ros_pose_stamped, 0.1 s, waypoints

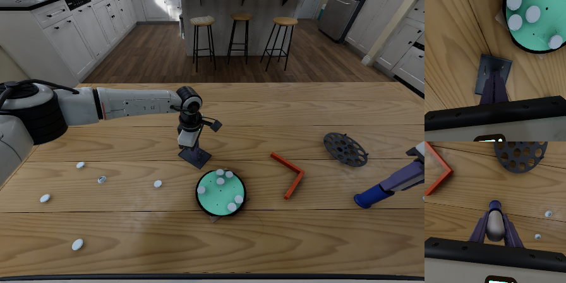R 339 -497 126, 0 0 -100, 1 -100 0, 33. L 513 65 15, 0 0 -100, -97 24 0, 2. Base. Head 0 50. Camera 147 0 540, 64 0 -77, 0 -100 0
right_pose: {position: {x: 0.3393, y: -0.4971, z: 0.1265}, orientation: {x: 1.000, y: 0.005, z: 0.000, w: 0.001}}
right_gripper: {position: 0.0333}
left_pose: {position: {x: 0.5135, y: 0.0652, z: 0.0151}, orientation: {x: 0.618, y: -0.786, z: -0.001, w: 0.001}}
left_gripper: {position: 0.0016}
base: {forward: 0.0000, left: 0.0000, turn_left: 0.000}
head: {pan: -0.001, tilt: 0.873}

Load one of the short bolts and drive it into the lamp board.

right_pose: {position: {x: 0.3394, y: -0.4964, z: 0.1273}, orientation: {x: 1.000, y: 0.004, z: 0.001, w: -0.002}}
right_gripper: {position: 0.0000}
left_pose: {position: {x: 0.5135, y: 0.0653, z: 0.0153}, orientation: {x: 0.619, y: -0.786, z: -0.001, w: 0.000}}
left_gripper: {position: 0.0005}
base: {forward: 0.0002, left: 0.0000, turn_left: -0.001}
